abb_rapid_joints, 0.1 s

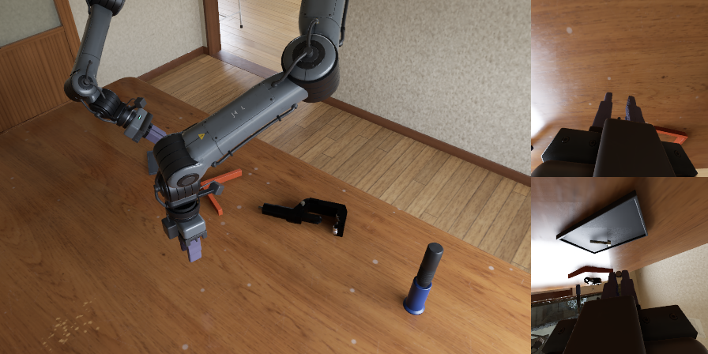R joints 22 35 -60 66 -72 10 154, 243 -148 833, -44 64 -62, -82 -57 0, 11. L joints 53 30 -79 60 -66 -22 96, 512 245 879, 0 -1 -100, -29 -96 1, 27. Torso joints 779. Base. Camera 901 782 1664, -58 -48 -66, -63 77 0
T_ROB_R: MoveAbsJ [22.3,34.8,-60.2,66.4,-72.3,9.6,153.5], vmax, fine, tool0;
T_ROB_R: g_MoveTo 10.6;
T_ROB_L: MoveAbsJ [52.9,29.6,-78.7,60.0,-65.9,-22.5,95.6], vmax, fine, tool0;
T_ROB_L: g_MoveTo 26.7;
Set_torso [778.6];
Set_base [0.0,0.0,0.0];

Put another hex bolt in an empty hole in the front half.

T_ROB_R: MoveAbsJ [16.7,40.2,-56.8,78.9,-71.4,7.3,158.6], vmax, fine, tool0;
T_ROB_R: g_MoveTo 0.0;
T_ROB_L: MoveAbsJ [52.9,29.7,-78.7,60.1,-65.8,-22.5,95.6], vmax, fine, tool0;
